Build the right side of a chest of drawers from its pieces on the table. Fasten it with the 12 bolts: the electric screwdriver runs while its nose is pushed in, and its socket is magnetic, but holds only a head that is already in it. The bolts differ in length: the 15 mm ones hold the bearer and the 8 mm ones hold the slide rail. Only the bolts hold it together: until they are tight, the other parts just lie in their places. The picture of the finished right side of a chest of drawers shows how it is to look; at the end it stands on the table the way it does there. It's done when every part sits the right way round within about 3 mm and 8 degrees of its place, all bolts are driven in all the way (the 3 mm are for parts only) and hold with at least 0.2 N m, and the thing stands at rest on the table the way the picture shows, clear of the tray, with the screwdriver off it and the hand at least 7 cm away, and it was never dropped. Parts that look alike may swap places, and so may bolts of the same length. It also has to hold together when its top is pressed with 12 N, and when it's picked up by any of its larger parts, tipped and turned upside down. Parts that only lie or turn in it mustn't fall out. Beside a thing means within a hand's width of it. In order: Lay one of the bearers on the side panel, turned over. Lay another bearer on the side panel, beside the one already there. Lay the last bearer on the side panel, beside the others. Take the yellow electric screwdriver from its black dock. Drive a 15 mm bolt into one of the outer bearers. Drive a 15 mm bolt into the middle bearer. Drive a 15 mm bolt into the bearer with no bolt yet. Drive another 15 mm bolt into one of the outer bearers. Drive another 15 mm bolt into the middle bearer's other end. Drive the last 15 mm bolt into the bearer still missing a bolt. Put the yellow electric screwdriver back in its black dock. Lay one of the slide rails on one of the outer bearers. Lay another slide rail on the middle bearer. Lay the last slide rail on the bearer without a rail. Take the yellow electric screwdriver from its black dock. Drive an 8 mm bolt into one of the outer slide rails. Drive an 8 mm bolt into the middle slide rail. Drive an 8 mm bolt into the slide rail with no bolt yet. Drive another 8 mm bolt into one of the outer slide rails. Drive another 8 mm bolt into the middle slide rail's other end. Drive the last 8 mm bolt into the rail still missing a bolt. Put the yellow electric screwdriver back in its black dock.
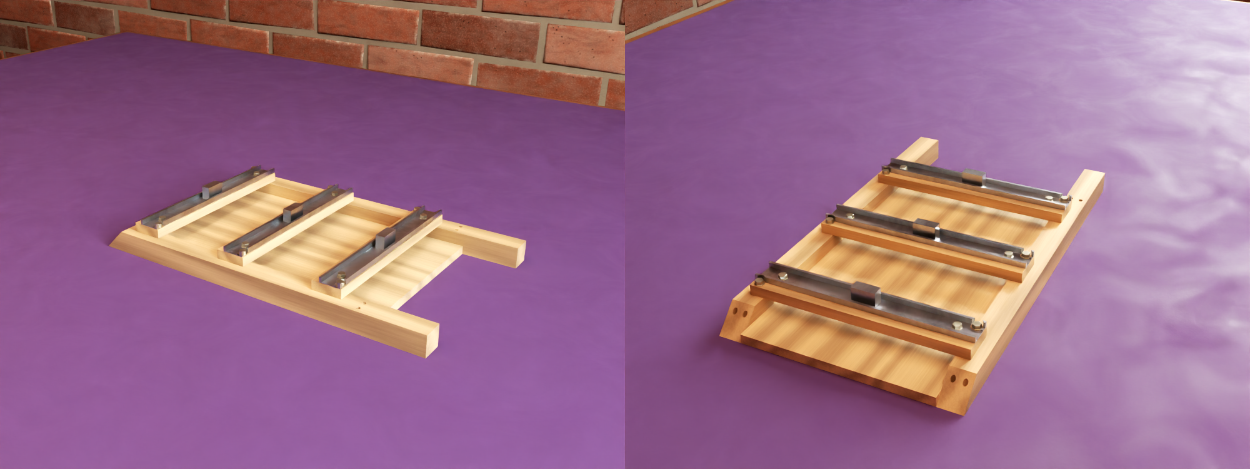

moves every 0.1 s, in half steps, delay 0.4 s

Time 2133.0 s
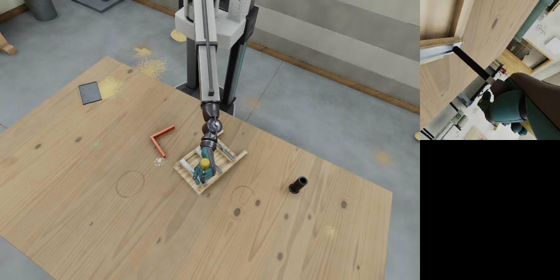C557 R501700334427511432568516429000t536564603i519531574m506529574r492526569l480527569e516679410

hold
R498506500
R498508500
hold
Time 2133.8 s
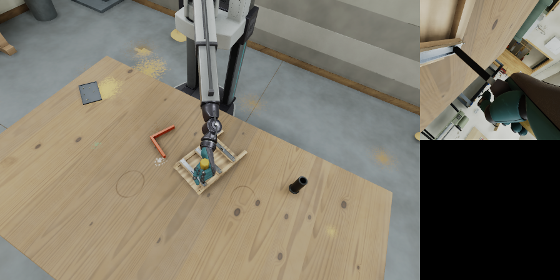C557 R501701334427512432569516429000t536564603i519531574m506529574r492526569l479527569e516680410

hold
R498506500
Rm500501499
hold
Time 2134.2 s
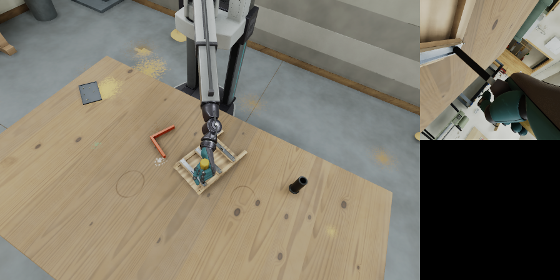C557 R501701334427512432569516429000t536564603i519531574m506529574r492526569l479527569e516680410

R498506500
Rm500500499
hold
hold
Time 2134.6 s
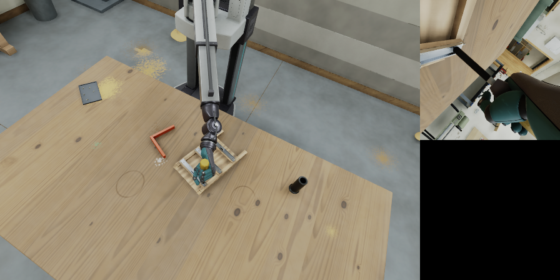C557 R501701334427512432569516429000t536564603i519531574m505529574r492526569l479527569e516680410

hold
hold
hold
hold
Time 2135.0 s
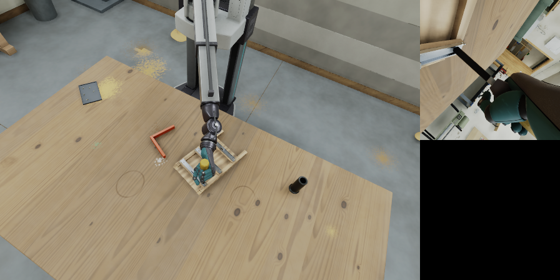C557 R501701334427512432569516429000t536564603i519531574m505529574r492526569l479527569e516680410

R498506498m500499499
hold
R498506500
Ri502500493
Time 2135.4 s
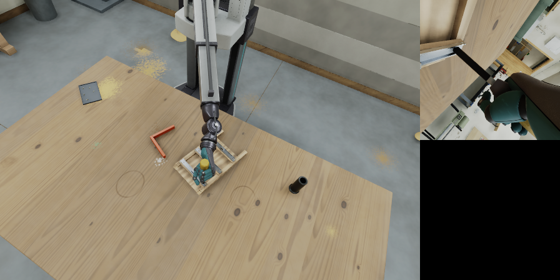C557 R501701334427512432569516429000t536564603i519531574m505529574r492526569l479527569e516680410

hold
hold
R498508498t498503498
Rt497503498i501499493
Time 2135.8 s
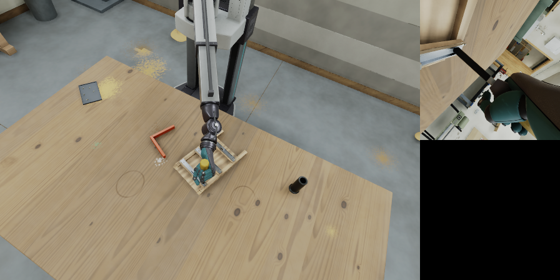C557 R501702334427512432569516429000t536564603i519531574m505529574r492526569l479527569e516680410

Rm500500498
Rt497503498
R498506500
hold
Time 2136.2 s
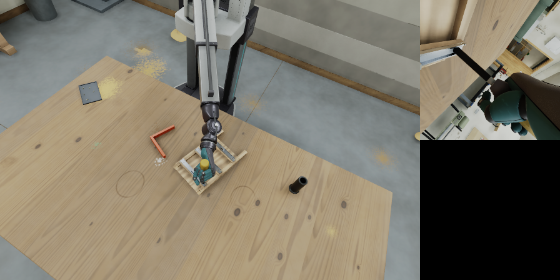C557 R501702334427512432569516429000t536564602i519532574m505529574r492526569l479527569e516680410

Rt497503499
hold
hold
R500508500
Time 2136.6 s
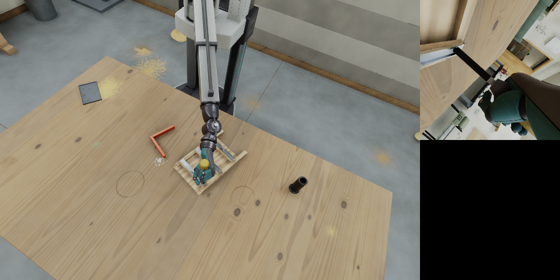C557 R501702334427512432569516429000t535565601i519532574m505529574r492526569l479527569e516680410

Rt497504499
hold
Rt497504498m501500499
Ri501499492
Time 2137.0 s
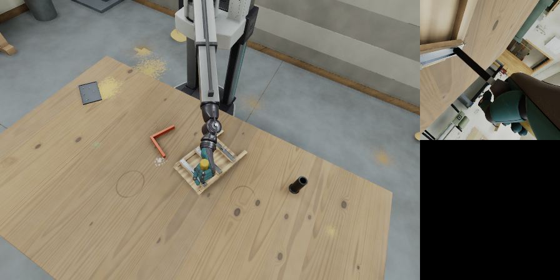C557 R501702334427512432569516429000t535565602i519532574m505529574r492526569l479527569e516680410

hold
hold
hold
Ri501498492
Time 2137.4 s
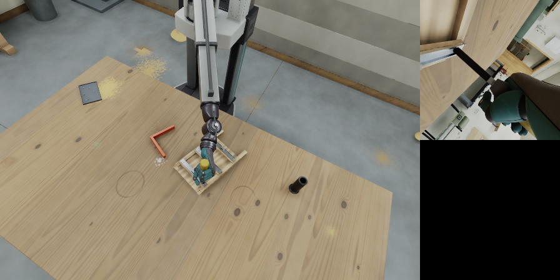C557 R501702334427512432569516429000t534565602i519532574m506529574r492526569l479527569e516680410

Rt497504497
Rm499501499
hold
R498502500
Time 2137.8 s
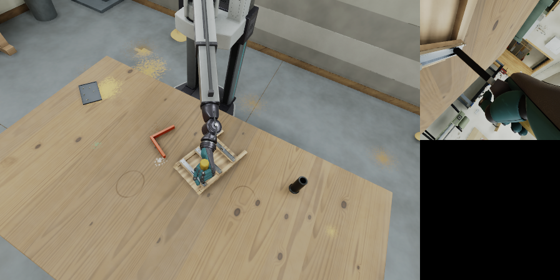C557 R501702334427512432569516429000t534565602i519532574m506529574r492526569l479527569e516680410

R498492500t498503498m500500499
R506490494505500510500
R517496483515500519500
R523502475524500527500t498503499
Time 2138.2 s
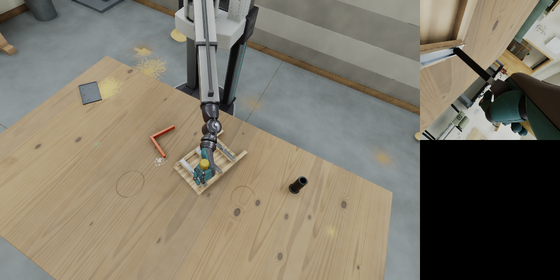C557 R501702334427512432569516429000t534566601i519532574m505529574r491526569l479527569e516680410

R524506472526500529500
R524510472526500529500i502498492
R525512474528498526500m501499499
R519508481519498521500
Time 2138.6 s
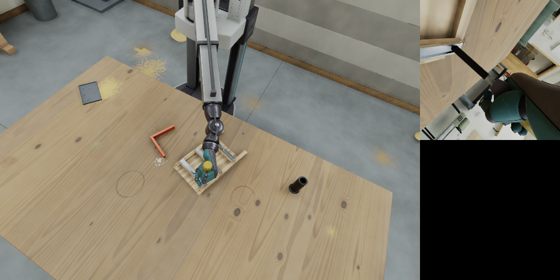C557 R504701331426510433566531432000t534566601i519532574m505529574r492526569l479527569e520677406

R509498487509500510500
R504490494
R502482494498500500500
R500482496r501503486
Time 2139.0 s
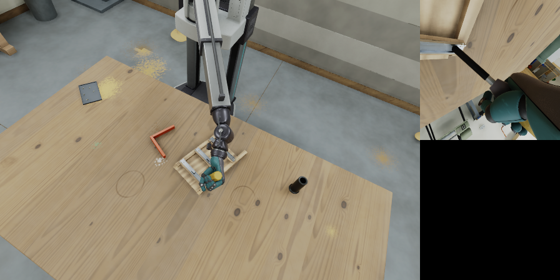C557 R509702326425509435559554440000t534565602i519531574m506529574r492526569l479527569e528674398

hold
Rm499500498
hold
Rr500503486
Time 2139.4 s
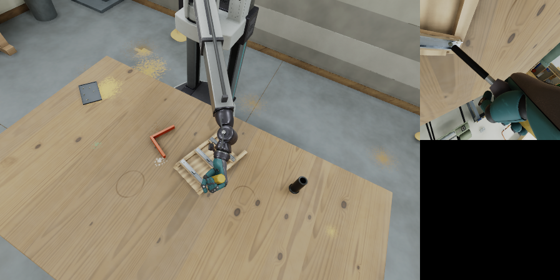C557 R510700325425508435558555440000t535565602i519531574m506529574r492526569l480527569e529672396

Rt498504498
Rm500500499
hold
Rt498504498
Rr499503486
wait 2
Ri501499491
Rt498504497m501500499
hold
Rt499504497
hold
Rr500503486
hold
Rt498503499
hold
Rm499500499
